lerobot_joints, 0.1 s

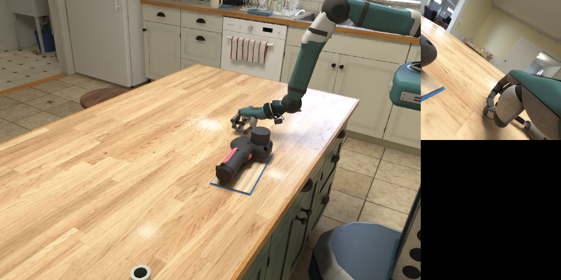R joints -21 72 98 -52 11, 633 243 9, 36 26 -90, 89 19 41, 0, tips 18 40 106, 19 52 108, 7 45 62. Torso joints 698. Base. Camera 78 1395 653, 45 -76 -47, -85 -52 4
{"j1.pos": -21.1, "j2.pos": 72.1, "j3.pos": 98.3, "j4.pos": -52.5, "j5.pos": 10.5, "grip.pos": 0, "thumb_x.pos": 17.5, "thumb_y.pos": 39.9, "thumb_z.pos": 106.2, "index_x.pos": 19.0, "index_y.pos": 52.3, "index_z.pos": 107.8, "middle_x.pos": 6.6, "middle_y.pos": 45.2, "middle_z.pos": 62.3, "t1.pos": 697.8, "forward.pos": 0.0, "left.pos": 0.0, "turn_left.pos": 0.0}

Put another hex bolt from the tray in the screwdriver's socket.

{"j1.pos": -20.8, "j2.pos": 71.9, "j3.pos": 98.2, "j4.pos": -52.2, "j5.pos": 10.5, "grip.pos": 0, "thumb_x.pos": 17.7, "thumb_y.pos": 43.7, "thumb_z.pos": 104.8, "index_x.pos": 20.1, "index_y.pos": 47.2, "index_z.pos": 104.5, "middle_x.pos": 6.5, "middle_y.pos": 45.2, "middle_z.pos": 62.2, "t1.pos": 697.8, "forward.pos": 0.0, "left.pos": 0.0, "turn_left.pos": 0.0}
